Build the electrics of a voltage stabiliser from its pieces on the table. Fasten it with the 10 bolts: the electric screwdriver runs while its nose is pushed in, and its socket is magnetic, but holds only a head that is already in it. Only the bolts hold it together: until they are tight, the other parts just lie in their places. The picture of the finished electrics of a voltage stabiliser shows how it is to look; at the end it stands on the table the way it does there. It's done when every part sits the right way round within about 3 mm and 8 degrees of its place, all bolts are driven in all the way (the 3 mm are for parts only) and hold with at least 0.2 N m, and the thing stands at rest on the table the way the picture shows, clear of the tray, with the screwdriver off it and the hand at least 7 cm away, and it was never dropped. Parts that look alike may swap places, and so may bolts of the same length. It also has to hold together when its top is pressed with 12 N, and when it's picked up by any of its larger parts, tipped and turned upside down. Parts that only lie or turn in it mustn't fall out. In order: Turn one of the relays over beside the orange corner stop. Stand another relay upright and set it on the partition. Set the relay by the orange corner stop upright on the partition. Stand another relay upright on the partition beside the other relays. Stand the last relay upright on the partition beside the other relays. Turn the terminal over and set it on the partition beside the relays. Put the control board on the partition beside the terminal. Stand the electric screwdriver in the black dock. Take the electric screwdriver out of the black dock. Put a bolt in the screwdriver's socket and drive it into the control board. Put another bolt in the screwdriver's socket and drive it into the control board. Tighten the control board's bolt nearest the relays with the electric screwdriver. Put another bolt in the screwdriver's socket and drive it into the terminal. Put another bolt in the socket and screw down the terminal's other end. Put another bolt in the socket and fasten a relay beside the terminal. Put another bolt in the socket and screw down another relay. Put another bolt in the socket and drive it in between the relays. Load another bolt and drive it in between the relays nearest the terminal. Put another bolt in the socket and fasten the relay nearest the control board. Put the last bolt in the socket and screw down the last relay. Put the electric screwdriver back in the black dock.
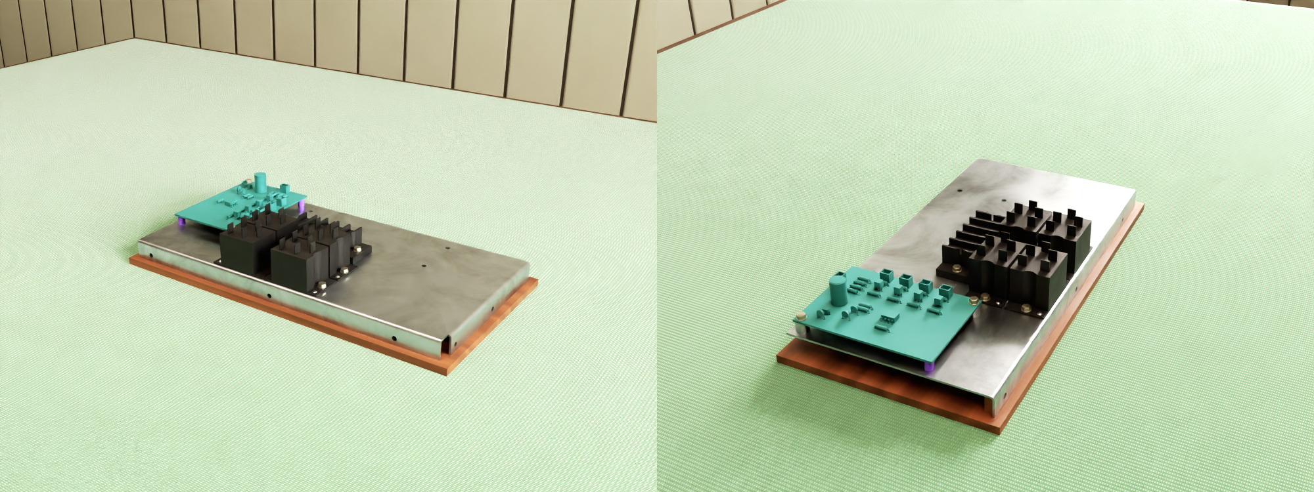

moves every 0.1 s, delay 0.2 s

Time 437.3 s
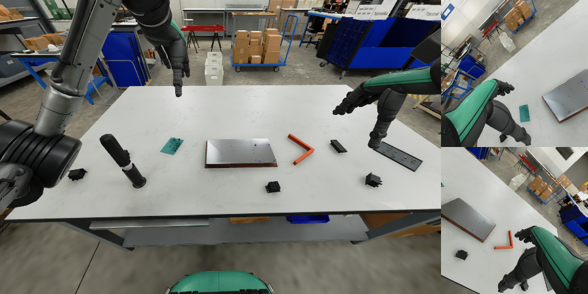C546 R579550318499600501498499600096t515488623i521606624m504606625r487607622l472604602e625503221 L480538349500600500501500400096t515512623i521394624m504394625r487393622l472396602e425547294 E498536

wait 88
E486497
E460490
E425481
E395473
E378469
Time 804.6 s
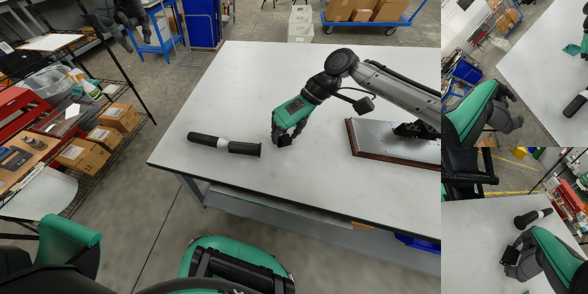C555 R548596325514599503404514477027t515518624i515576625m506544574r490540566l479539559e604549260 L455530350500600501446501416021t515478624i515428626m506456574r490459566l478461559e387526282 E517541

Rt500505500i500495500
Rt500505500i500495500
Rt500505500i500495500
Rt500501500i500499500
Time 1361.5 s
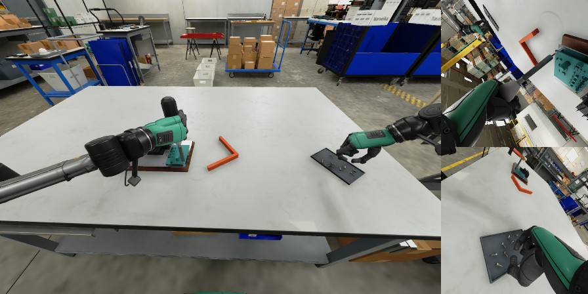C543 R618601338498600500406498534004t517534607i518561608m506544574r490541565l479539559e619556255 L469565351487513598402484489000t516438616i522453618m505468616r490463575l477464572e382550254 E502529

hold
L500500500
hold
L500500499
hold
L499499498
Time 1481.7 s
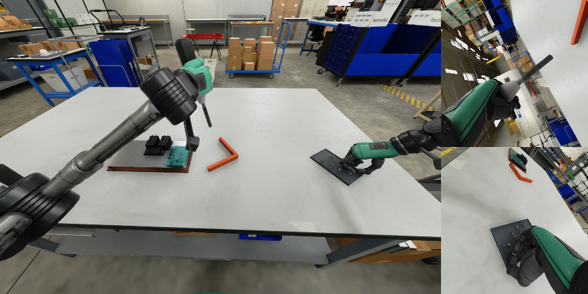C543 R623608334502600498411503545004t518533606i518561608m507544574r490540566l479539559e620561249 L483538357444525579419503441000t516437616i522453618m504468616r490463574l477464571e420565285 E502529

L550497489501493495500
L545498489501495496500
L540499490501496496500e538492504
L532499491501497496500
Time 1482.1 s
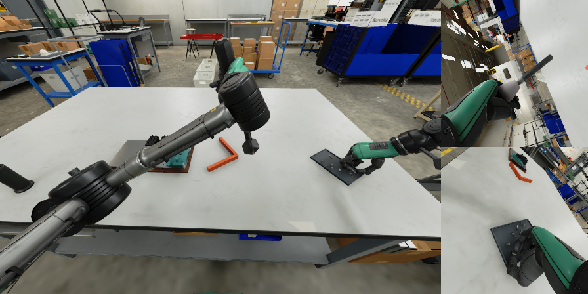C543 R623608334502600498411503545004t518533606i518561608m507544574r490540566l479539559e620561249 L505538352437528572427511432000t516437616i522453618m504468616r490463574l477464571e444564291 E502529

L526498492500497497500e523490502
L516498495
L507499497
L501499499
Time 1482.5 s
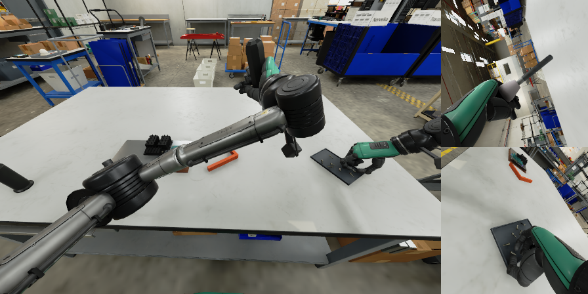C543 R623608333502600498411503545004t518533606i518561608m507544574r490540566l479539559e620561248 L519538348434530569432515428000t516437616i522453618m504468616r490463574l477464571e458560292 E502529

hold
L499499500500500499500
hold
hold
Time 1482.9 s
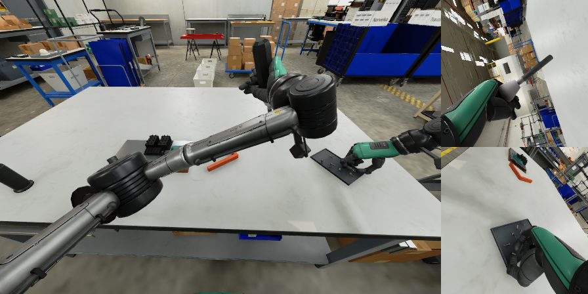C543 R623608333502600498411503545004t518533606i518561608m507544574r490540566l479539559e620561249 L521538348434530569432515428000t516437616i522453618m504468616r490463574l477464571e460559292 E502529

L500498499
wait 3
R500500499
R500501499
hold
R500502500t499504500i500496500
Rt500505500
R500501499i501496501
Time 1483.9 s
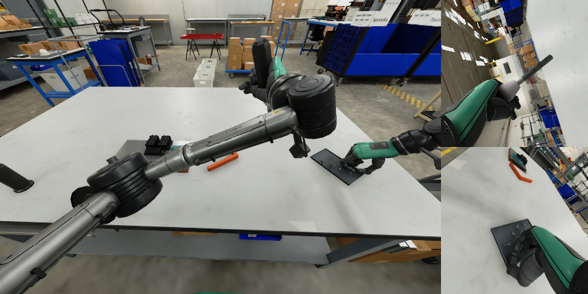C543 R623608333502600498411502545004t518533606i518561608m507544574r490540566l479539559e620561249 L521538348434530569432516428000t516437616i522453618m504468616r490463574l477464571e460559292 E502529

Rt500502500i500496501
R501501499t500501500i501496501
Rt500501500i500495500
Rt500503500
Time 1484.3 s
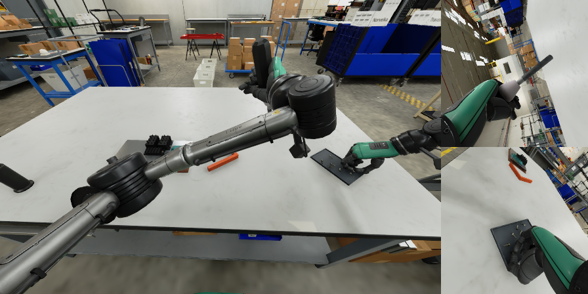C543 R623608333501600498411502545000t518538606i519555608m507544574r490540566l479539559e620561249 L521538348434530569432516428000t516437616i522453618m504468616r490463574l477464571e460559292 E502529

Rt500504500
Rt500501498i500499499
Rt500502498i500498499m500500497r500501498l500501498
Rr500500497l500500497
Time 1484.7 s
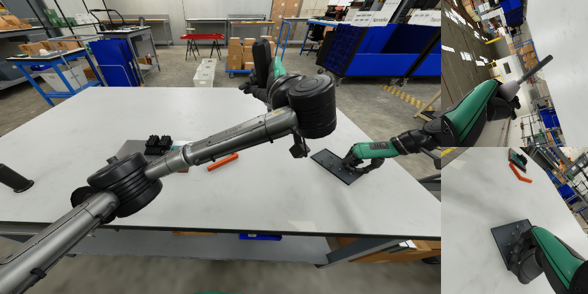C543 R623608334502600498411502545000t518539607i519553608m507544574r490540566l479539559e620561249 L521538348434530569432516428000t516437616i522453618m504468616r490463574l477464571e460559292 E502529

Rt500502499m500500497r500500497
Rm500500497r500500497l500500498
Rm500500497l500501498
Rr500501498
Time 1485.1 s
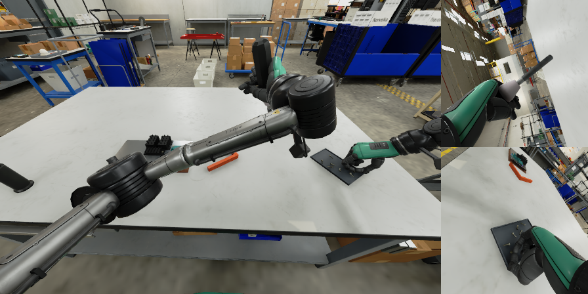C543 R623608333502600498411502545000t518539606i519552607m507544571r490540563l479539557e620561249 L521538348434530569432516428000t516437616i522453618m504468616r490463574l477464571e460559292 E502529

Re492513503
hold
hold
hold
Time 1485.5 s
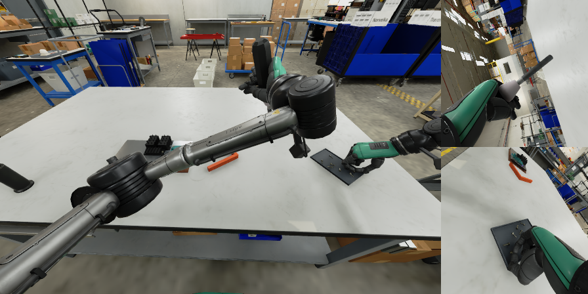C543 R623608334501600498411502545000t518538606i519552607m507544568r490541561l478540555e619563249 L521538348434530569432516428000t516437616i522453618m504468616r490463574l477464571e460559292 E502529

R500499499t500502499
R500497499t500501499i500499500
R500495500
R500494500t500502499m500500501r500500501l500500501
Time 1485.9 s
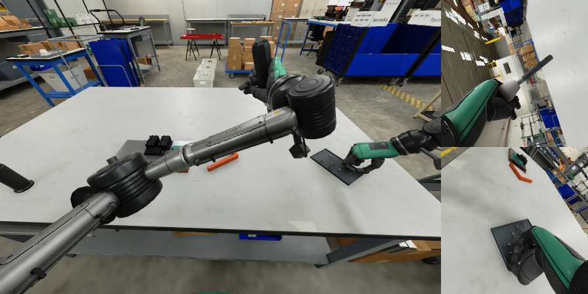C543 R623608333502600498411502545000t517538606i519552608m507544568r490541561l479540555e618564249 L521538348434530569432516428000t516437616i522453618m504468616r490463574l477464571e460559292 E502529

R500495500t500501500
hold
Rr500500501
Rm500500501
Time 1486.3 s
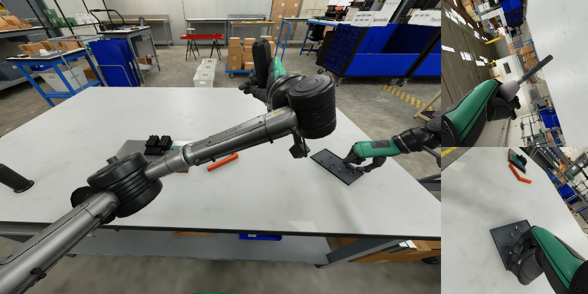C543 R623606334502600498411503545000t517539606i519552608m507544569r490541561l478540556e618564250 L521538348434530569432516428000t516437616i522453618m504468616r490463574l477464571e460559292 E502529

hold
hold
Rl501500501
hold
hold
Ri500498499
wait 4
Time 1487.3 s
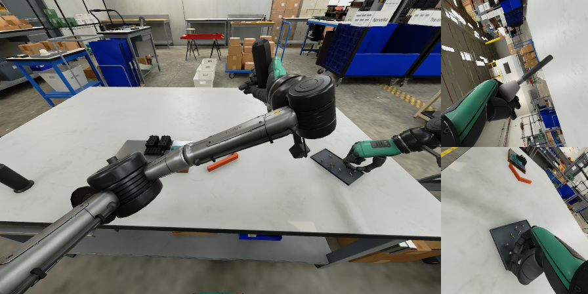C543 R623607334502600498411503545000t517539606i519552608m507544570r490541562l479540557e618563250 L521538348434530569432516428000t516437616i522453618m504468616r490463574l477464571e460559292 E502529

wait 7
R499497500
R499487499
R497476499499500500500
R489472502494503503500
R479475505489507507500
R472482507486509509500
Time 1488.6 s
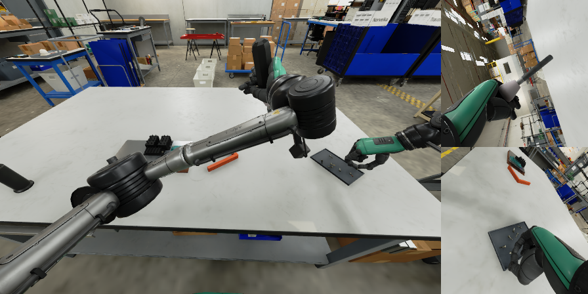C543 R622602333502600497411503545000t517539606i519552608m507544570r490541562l479540557e619562250 L521538348434530569432516428000t516437616i522453618m504468616r490463574l477464571e460559292 E502529

R470488506485509509500
R471491505485508509500
R472493505486508510500
R474493505486509511500
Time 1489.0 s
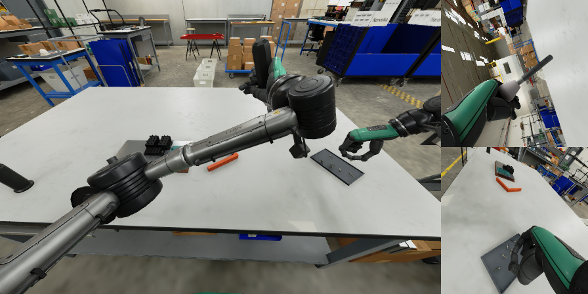C543 R612594335489597480416502555000t517539606i519552608m507544570r490541562l479540557e615561257 L521538348434530569432516428000t516437616i522453618m504468616r490463574l477464571e460559292 E502529

R476493505486509511500
R476493505487509511500
R475494504488508511500
R475495505488508512500
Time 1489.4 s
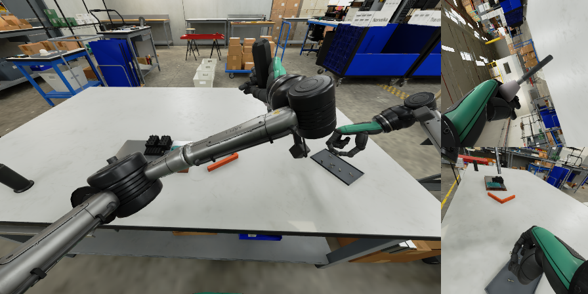C543 R600590337471588463423502564000t517539606i519552608m507544570r490541562l479540557e610561264 L521538348434530569432516428000t516437616i522453618m504468616r490463574l477464571e460559292 E502529

R476495505488509513500
R477495505489509513500
R477495504489509513500
R477495504489509514500
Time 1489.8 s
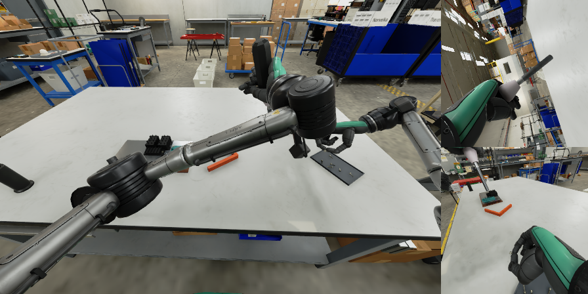C543 R589587339452574453432501573000t517539606i519552608m507544570r490541562l479540557e606563268 L521538348434530569432516428000t516437616i522453618m504468616r490463574l477464571e460559292 E502529

R476495503490509514500
R476494502490509514500
R476494501490508514500
R476495503491508515500e495517490
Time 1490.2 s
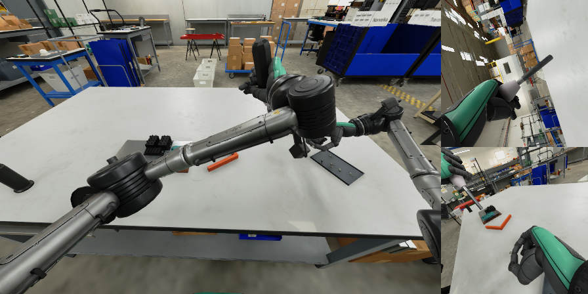C543 R578585341433555451441501581000t517539606i519552608m507544570r490541562l479540557e603568268 L521538348434530569432516428000t516437616i522453618m504468616r490463574l477464571e460559292 E502529

R475496504492509515500
R473496504492509516500
R472494503492509516500
R470494501493509516500
